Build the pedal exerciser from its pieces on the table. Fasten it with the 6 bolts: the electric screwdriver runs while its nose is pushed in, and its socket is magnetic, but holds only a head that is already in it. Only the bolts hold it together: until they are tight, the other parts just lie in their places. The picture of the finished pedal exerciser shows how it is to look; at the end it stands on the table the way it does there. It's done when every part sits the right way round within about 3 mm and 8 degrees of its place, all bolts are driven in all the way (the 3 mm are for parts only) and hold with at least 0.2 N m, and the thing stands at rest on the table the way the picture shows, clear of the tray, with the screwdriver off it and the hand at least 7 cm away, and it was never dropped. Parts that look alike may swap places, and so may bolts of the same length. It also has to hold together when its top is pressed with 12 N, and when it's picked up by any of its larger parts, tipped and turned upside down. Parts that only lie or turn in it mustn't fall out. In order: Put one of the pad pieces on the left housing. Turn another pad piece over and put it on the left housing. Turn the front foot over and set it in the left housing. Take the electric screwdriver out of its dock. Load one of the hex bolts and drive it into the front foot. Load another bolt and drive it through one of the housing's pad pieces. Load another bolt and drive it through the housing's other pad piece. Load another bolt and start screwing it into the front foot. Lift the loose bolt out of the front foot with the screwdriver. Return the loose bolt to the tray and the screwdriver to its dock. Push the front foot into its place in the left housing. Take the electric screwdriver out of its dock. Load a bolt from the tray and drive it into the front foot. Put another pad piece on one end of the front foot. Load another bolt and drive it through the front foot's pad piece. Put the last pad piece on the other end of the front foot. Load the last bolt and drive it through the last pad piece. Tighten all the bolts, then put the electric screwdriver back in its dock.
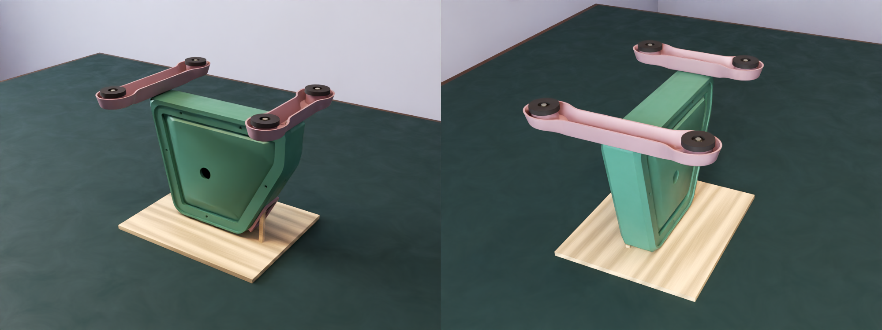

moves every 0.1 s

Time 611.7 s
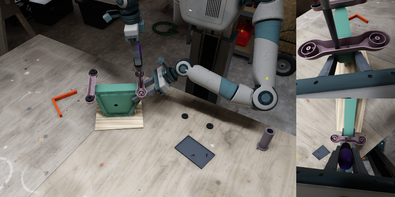C544 R493662475513599496502504600033e429610541 L485712476418557494492500600047e618690452

hold
hold
hold
hold
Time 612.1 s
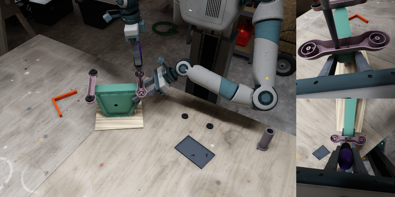C544 R493662475513599496502504600033e429610541 L485712476418557494492500600047e618690452

hold
hold
hold
hold
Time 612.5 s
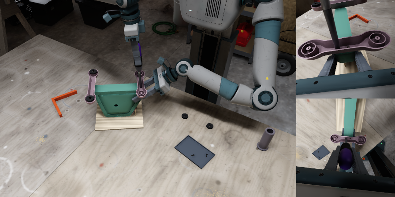C544 R493662475513599496502504600033e429610541 L485712476418557493492500600047e618690452

hold
hold
hold
hold
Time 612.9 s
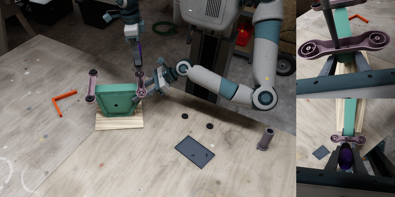C544 R493662475513599496502504600033e429610541 L485712476418557493492500600047e618690452

hold
hold
hold
hold
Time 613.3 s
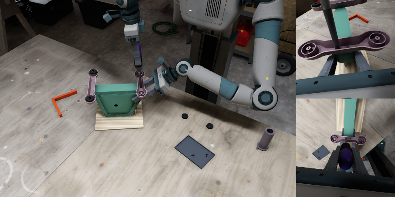C544 R493662475512599496502504600033e429610541 L485712476418557493492500600047e618690452

hold
R500501501
R500500501
hold
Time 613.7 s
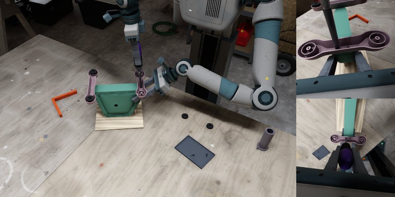C544 R493662475513599496502504600033e429610541 L485712476418557493492500600047e618690452

hold
hold
hold
R500501500
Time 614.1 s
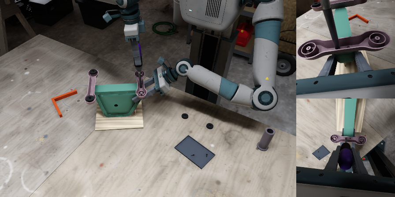C544 R493662475513599496502504600033e429610541 L485712476418557493492500600047e618690452

hold
hold
R500500501
R500501501
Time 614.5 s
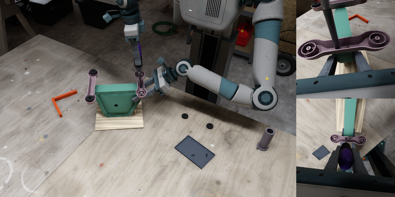C544 R493662475513599496502504600033e429610541 L485712476418557493492500600047e618690452

R500500501
hold
hold
hold
